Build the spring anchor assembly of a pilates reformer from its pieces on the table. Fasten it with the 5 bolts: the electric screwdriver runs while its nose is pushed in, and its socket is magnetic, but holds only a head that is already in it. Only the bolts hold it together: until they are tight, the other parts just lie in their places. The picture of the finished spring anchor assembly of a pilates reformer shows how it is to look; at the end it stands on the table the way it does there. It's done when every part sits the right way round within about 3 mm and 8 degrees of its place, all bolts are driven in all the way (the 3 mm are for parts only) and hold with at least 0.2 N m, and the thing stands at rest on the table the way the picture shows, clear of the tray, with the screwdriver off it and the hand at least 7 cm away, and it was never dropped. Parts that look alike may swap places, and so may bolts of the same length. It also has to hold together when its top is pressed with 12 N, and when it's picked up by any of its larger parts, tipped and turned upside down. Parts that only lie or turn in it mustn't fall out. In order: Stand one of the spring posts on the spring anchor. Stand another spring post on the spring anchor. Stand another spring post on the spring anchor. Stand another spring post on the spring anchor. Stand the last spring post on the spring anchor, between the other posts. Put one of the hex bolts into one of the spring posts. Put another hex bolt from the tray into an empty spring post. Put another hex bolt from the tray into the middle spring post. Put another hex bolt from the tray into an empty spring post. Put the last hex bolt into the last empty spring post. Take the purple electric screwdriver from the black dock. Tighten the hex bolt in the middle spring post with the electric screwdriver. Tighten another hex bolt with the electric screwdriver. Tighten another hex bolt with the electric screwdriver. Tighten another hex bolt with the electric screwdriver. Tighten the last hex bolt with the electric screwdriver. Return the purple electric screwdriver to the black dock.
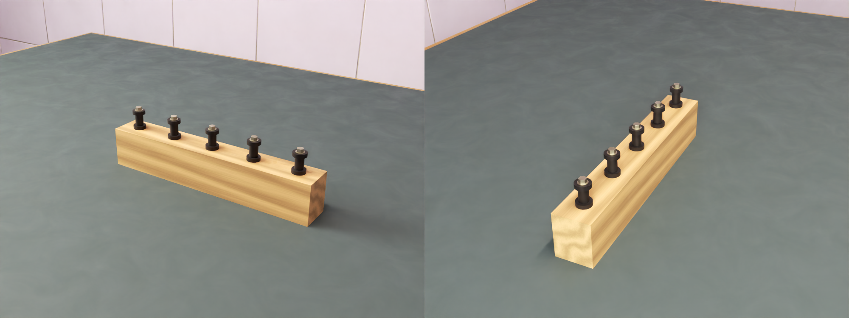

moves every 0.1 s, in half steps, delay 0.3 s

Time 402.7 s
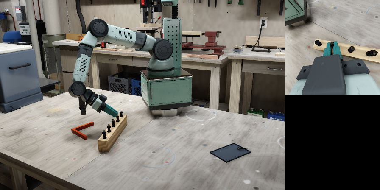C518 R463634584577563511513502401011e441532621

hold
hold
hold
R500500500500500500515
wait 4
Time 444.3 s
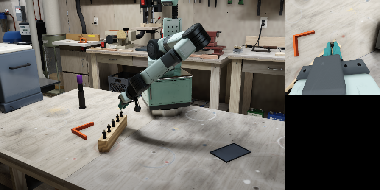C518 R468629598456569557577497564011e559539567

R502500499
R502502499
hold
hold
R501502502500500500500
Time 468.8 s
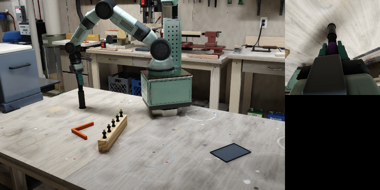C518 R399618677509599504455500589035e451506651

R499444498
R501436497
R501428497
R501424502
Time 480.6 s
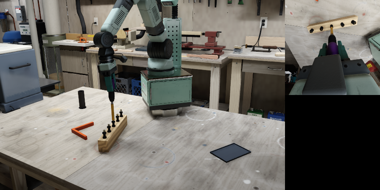C518 R461596568510599498522500598035e499482610

Re512502488
hold
R502504499
R500506500
R500508500
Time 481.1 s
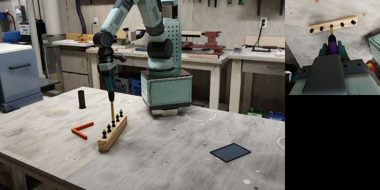C518 R461596568510599498522500598035e500482609

R500508500
hold
hold
hold
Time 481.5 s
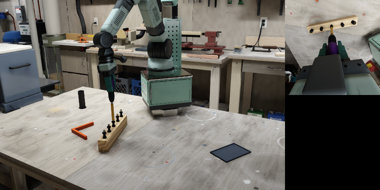C518 R461597568510599498522500598035e500483608

R502506499
R500506500
R500506500
R501506502
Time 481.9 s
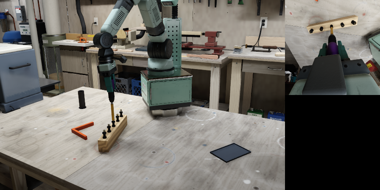C518 R461597568510599498522500598035e500483608

hold
hold
hold
R499506498
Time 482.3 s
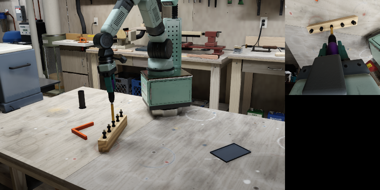C518 R461597568510599498522500598035e500483608

hold
R500506500
hold
R500506500
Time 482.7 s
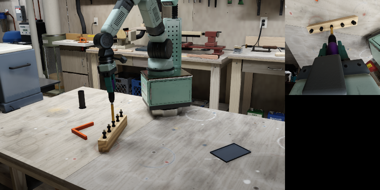C518 R461597568510599498522500598035e500483608

R500508500
hold
R502506499
R502506499
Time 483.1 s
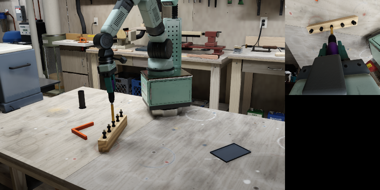C518 R461598568511599498522500598035e500483608

hold
hold
R502508499
hold
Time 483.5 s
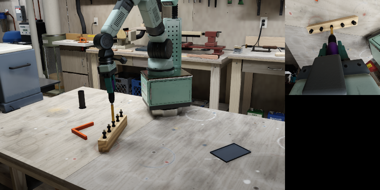C518 R461598568510599498522500598035e500483608

hold
R501506502
R501508502
hold
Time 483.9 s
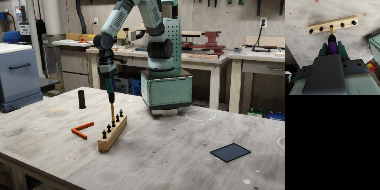C518 R461598568510599498522500598035e500483607

hold
hold
R500504500
R499500498
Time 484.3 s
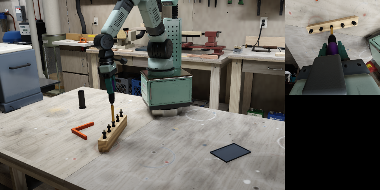C518 R461599568510599498521500598035e500483608

R499498498
hold
hold
R502502499
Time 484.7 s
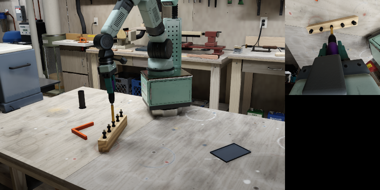C518 R461598568510599498522500598035e500483608

hold
hold
hold
hold
hold
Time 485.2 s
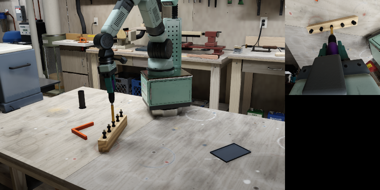C518 R461598568510599498522500598035e500483608

hold
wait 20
R499500498500496500500
R501498497500492500500
R500492500
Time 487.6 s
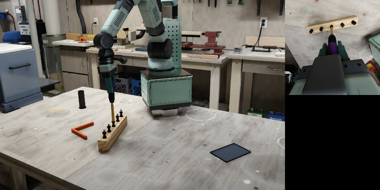C518 R461598568510599498522500598035e500483608

R500486500
R500480500
R499476498
R496474493
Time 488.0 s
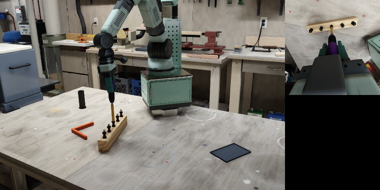C518 R461597568510599499518499598035e500483608

R495474484
R493482462
R492492444
R491500442
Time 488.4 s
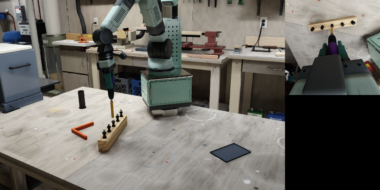C518 R461592567510599499518500598035e501482610

R493504450
R496510467
R496514481
R498510492
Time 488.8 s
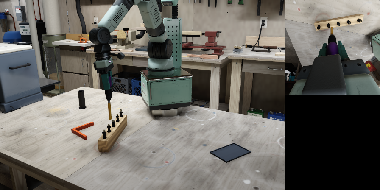C518 R459591556510599499519499598035e501485604

R499502498
hold
hold
hold
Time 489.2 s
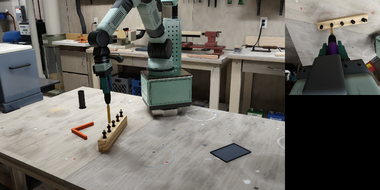C518 R459593552510599498519500598035e499487601

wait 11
R497500502
R492502502
R492504502
R497504499
R500506500
R500506500
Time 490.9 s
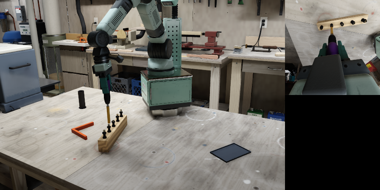C518 R458594552510599498519500598035e499488600

R500504500
R502504499
R500506500
R500508500
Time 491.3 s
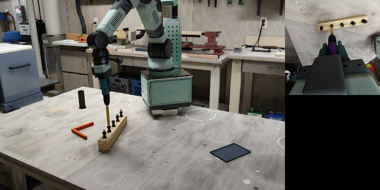C518 R458595552510599499518500598035e498488600

R501508502
R503508501
hold
R500504500498500501500
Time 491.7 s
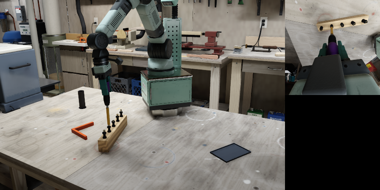C518 R458596552511599499518499598035e498489599

hold
R500504504
R501500502
hold
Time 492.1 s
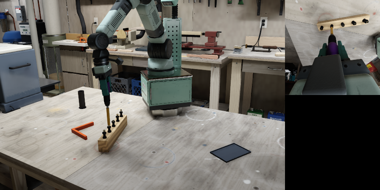C518 R458596552510599497518501598035e498488600

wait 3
R502500499
hold
R502500499
R503500501
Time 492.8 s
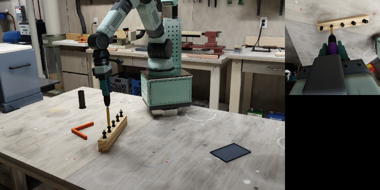C518 R458596553510599498518500598035e498488600

hold
R501500502
R499500503
R498500504
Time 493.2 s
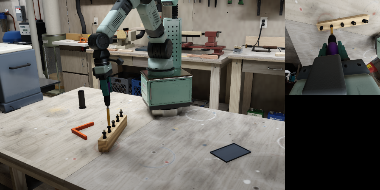C518 R458596552510599498518500598035e499488600

R497500502
R496500500
R496500498
R498500497
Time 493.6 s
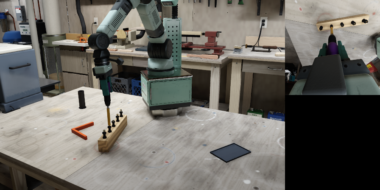C518 R458596553510599498518500598035e498488600

R500500496
R502498496
hold
R503500498
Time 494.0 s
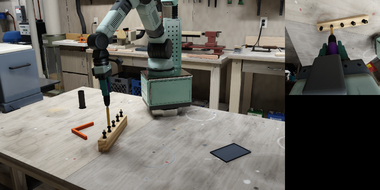C518 R458596553510599498518500598035e498488600

R503500501
hold
R499500503
hold
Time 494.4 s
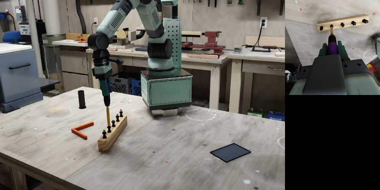C518 R458596552510599498518500598035e498489599

hold
hold
hold
hold
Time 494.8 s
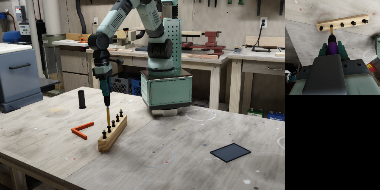C518 R458596553510599498518500598035e498488600

Re508504490
R500504500
R500506500
R500508500
R500508500
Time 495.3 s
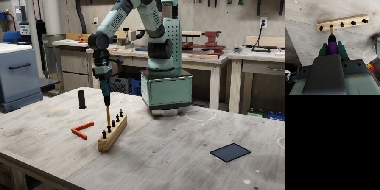C518 R458596553510599498518500598035e499489599

hold
R500508500
hold
hold
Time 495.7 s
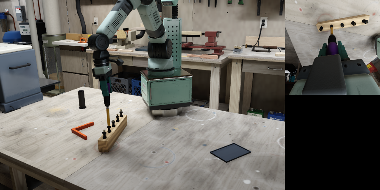C518 R458597553510599498518500598035e500489598

hold
R501508502
hold
R500506500
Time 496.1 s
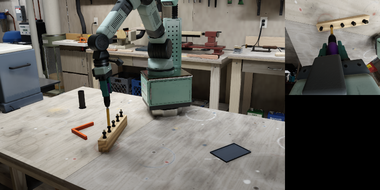C518 R458597553510599498518500598035e499489598

hold
R502506499
hold
hold
